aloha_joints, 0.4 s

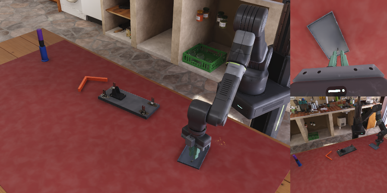R joints -29 54 78 0 48 17, 575 216 49, 0 0 -100, -22 98 0, 11. Torso joints 438. Base. Camera 1177 883 971, -40 -71 -59, -87 49 0
[-0.513, 0.944, 1.358, 0.000, 0.839, 0.290, 0.10, 0.438, 0.000, 0.000, 0.000]

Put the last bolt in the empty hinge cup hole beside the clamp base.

[-0.505, 0.993, 1.346, -0.001, 0.804, 0.318, 0.10, 0.438, 0.000, 0.000, 0.000]
